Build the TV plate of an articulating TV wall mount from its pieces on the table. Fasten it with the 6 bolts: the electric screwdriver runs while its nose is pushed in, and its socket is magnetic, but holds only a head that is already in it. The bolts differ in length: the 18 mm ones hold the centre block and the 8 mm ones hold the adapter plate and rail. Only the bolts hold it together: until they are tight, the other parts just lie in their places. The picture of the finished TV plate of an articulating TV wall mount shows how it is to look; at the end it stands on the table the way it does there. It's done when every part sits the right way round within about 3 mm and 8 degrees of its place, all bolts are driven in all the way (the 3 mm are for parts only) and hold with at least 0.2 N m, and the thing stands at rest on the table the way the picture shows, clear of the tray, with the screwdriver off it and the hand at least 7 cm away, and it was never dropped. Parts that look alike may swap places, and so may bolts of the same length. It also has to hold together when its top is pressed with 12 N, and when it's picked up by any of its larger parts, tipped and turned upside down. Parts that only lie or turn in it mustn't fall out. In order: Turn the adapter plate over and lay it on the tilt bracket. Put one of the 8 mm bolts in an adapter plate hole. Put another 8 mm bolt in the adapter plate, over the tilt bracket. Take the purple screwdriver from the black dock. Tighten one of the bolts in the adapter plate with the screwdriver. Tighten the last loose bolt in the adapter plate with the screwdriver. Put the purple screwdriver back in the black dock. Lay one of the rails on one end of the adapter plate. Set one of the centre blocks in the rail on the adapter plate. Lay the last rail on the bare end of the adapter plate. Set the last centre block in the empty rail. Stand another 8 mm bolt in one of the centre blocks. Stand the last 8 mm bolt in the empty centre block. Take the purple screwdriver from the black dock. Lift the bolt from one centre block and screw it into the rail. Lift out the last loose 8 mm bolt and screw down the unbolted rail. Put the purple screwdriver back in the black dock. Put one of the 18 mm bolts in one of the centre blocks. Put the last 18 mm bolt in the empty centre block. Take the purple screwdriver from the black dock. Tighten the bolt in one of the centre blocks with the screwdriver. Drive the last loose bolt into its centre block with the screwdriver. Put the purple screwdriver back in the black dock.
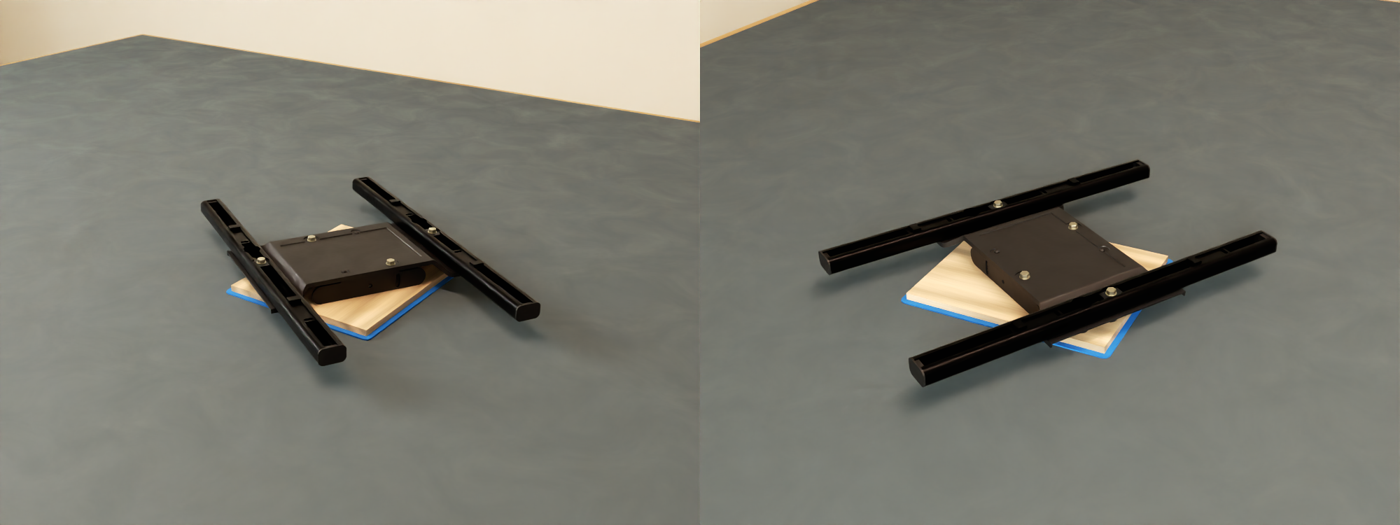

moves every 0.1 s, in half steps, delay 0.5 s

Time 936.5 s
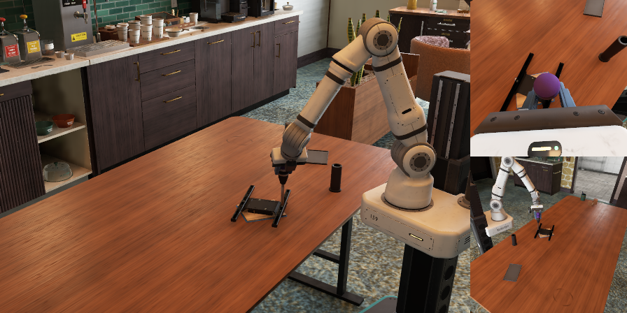C523 R541693673490579561599500517037e602572642

R500506500
hold
hold
hold
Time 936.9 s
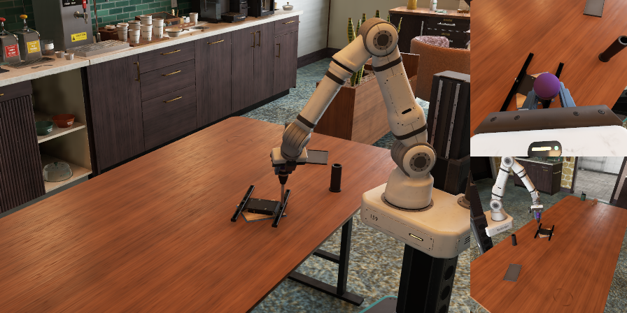C523 R541693673490579561599500517037e602572642

hold
hold
hold
R501506497
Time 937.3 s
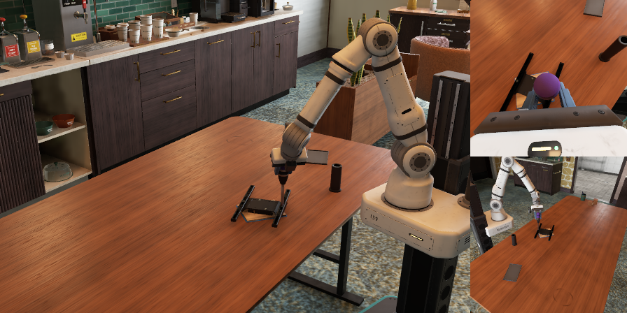C523 R541693673490579560599500517037e602572642

hold
hold
hold
hold
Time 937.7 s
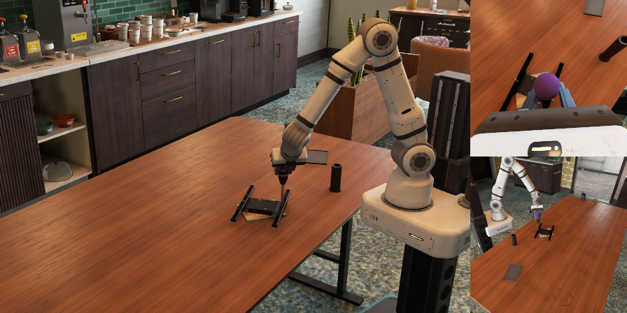C523 R541693673490579560599500517037e602572642

hold
hold
hold
hold
